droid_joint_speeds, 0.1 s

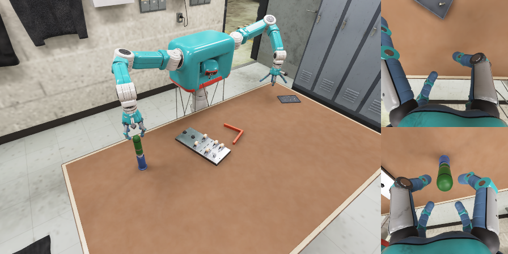R joints 74 108 -81 74 -71 86 -42, 339 -693 243, -1 0 -100, -91 -41 1, 63, tips 0 -38 123, 39 0 123, 0 39 123, -38 0 123. L joints 67 104 -90 124 -91 59 -15, 316 467 91, 1 0 -100, 66 -75 1, 42, tips 0 28 124, 96 0 108, 0 -28 123, -92 0 112. Torso joints 409. Base. Camera 1071 -954 895, -60 48 -65, 63 78 0

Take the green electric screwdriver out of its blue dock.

[-0.14, -0.06, -0.07, -0.01, 0.05, -0.20, -0.02, 0.50, 0.000, 0.000, 0.000, 0.000, 0.000, 0.000, 0.000, 0.000, 0.000, 0.000, 0.000, 0.000, 0.00, 0.00, 0.00, 0.00, 0.00, 0.00, 0.00, 0.67, 0.000, 0.000, 0.000, 0.000, 0.000, 0.000, 0.000, 0.000, 0.000, 0.000, 0.000, 0.000, 0.000, 0.000, 0.000, 0.00]
